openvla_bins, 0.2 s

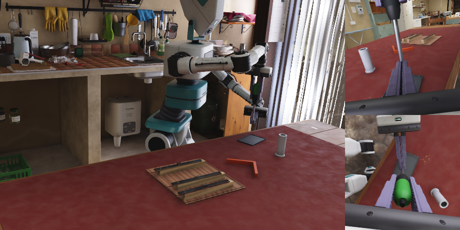R 439 -94 1974, -5 95 31, 86 20 -47, 30. L 434 35 2024, -31 39 -87, -95 -14 28, 2. Base. Camera 702, 5 -95 -29

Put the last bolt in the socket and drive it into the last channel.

128 126 127 129 128 128 41 127 128 128 121 127 130 0 128 128 128
